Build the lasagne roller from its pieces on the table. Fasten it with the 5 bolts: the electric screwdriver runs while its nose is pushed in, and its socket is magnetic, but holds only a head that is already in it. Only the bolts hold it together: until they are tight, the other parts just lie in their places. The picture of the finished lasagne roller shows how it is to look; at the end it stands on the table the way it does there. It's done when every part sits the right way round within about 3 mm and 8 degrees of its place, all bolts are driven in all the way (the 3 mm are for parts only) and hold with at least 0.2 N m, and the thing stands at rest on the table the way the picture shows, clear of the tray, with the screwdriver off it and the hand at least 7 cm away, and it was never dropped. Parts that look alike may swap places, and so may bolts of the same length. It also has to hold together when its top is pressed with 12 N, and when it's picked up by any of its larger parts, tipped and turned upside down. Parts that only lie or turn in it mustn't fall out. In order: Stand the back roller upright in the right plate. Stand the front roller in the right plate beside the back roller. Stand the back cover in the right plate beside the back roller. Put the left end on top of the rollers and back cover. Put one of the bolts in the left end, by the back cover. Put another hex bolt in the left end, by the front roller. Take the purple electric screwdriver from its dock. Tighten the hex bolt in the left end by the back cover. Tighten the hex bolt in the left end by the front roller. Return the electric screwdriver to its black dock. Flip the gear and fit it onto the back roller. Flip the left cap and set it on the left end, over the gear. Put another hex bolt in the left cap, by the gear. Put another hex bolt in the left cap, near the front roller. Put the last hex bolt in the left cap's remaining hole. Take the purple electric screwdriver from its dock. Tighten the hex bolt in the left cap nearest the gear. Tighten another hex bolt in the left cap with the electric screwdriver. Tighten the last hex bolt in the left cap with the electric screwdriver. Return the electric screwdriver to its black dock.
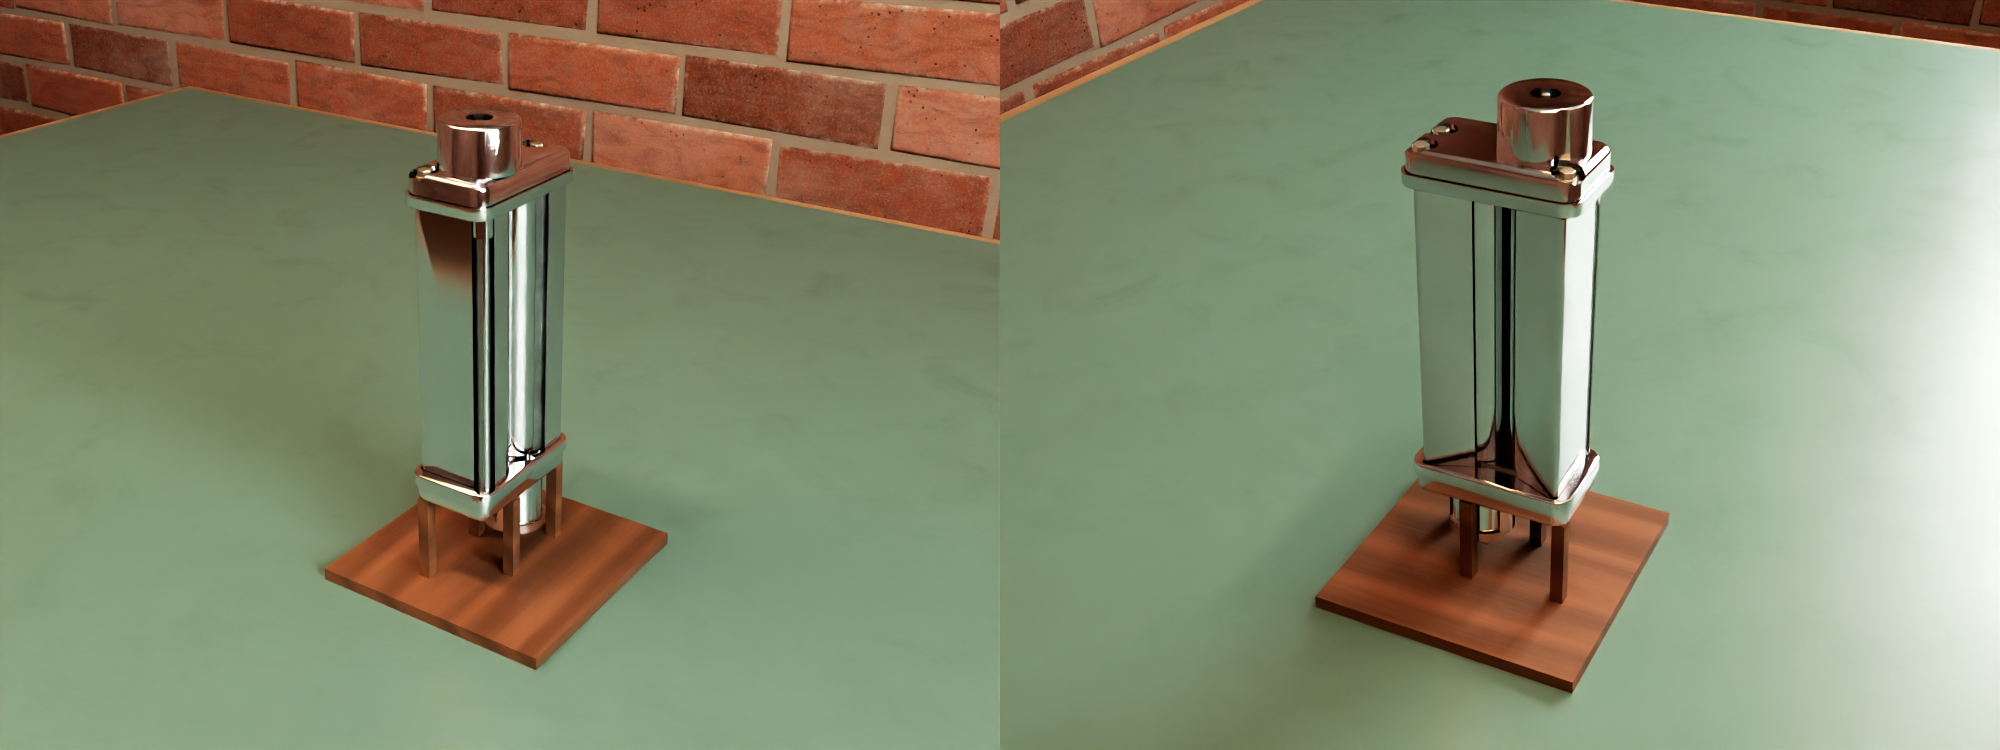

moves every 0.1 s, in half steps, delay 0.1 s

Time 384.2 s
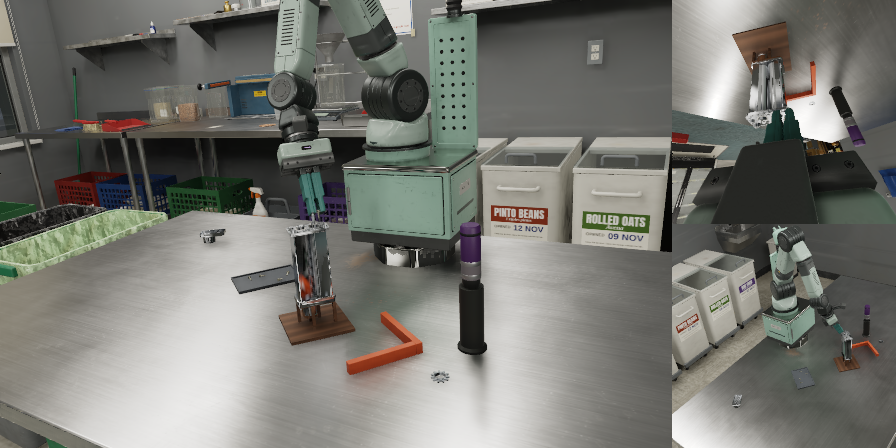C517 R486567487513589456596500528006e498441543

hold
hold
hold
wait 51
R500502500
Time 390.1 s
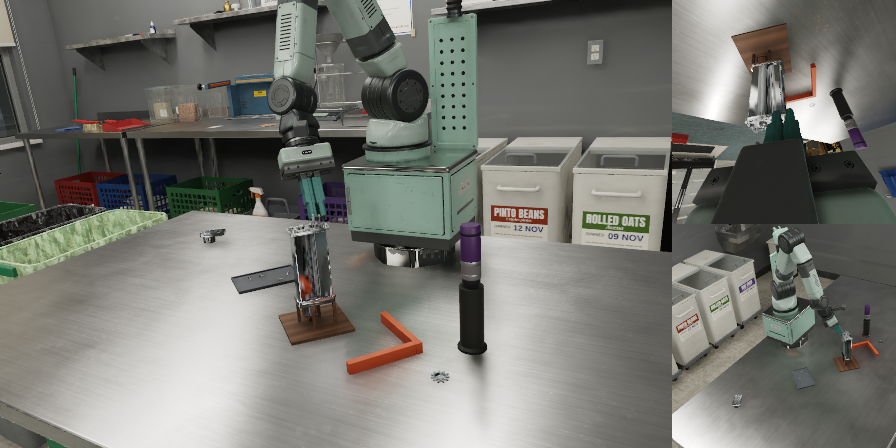C517 R486568487513589456596500528006e496442542

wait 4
R498500499
hold
hold
R503502499
hold
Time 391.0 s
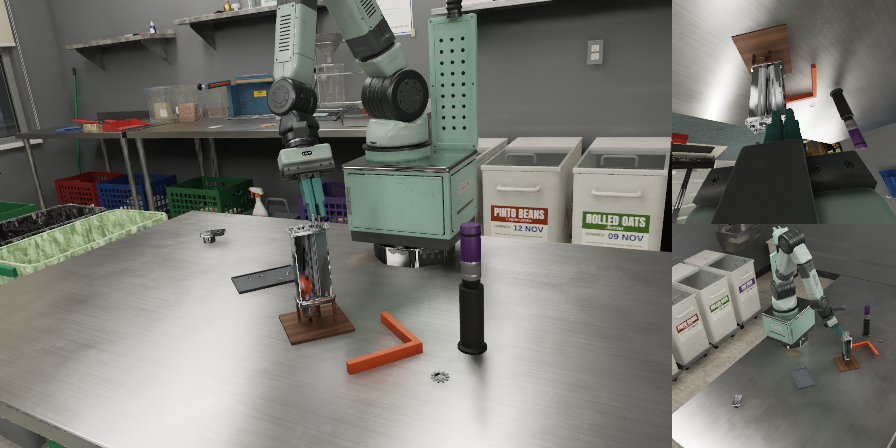C517 R486569487513589456596500528006e495442542

R501500503
hold
R499502502
R498502499
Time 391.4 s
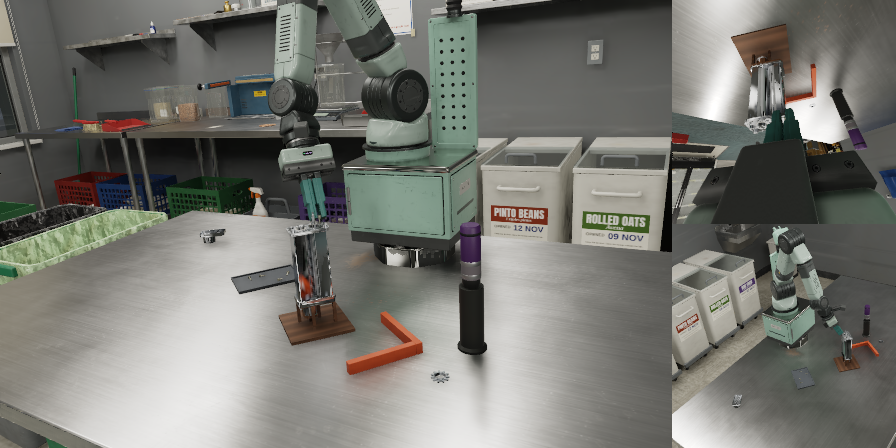C517 R486569487513589455596500528006e495442542

hold
R500504500
R502504501
R502504501
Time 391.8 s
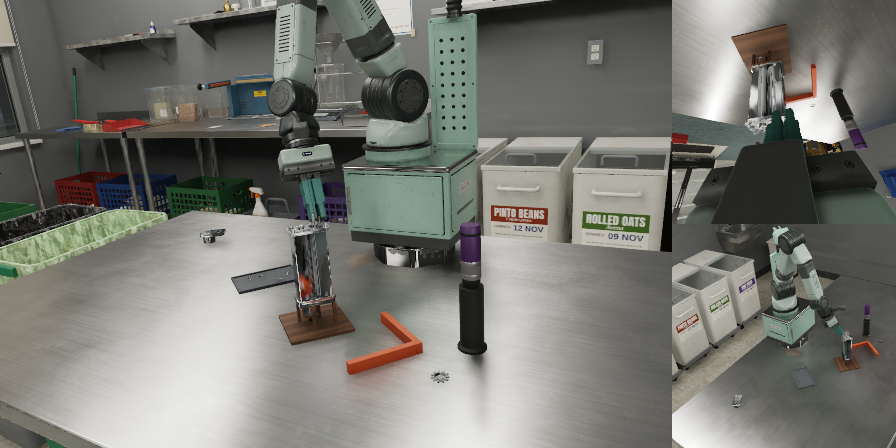C517 R486569487513589455596500528006e495443542

R502506501
R502506501
R502506501
hold
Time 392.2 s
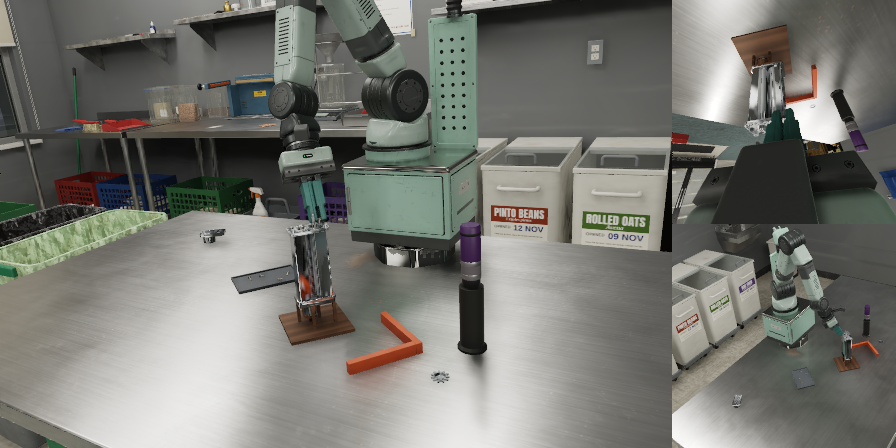C517 R486570487513589455596500528006e494443541

hold
R500500500
hold
hold
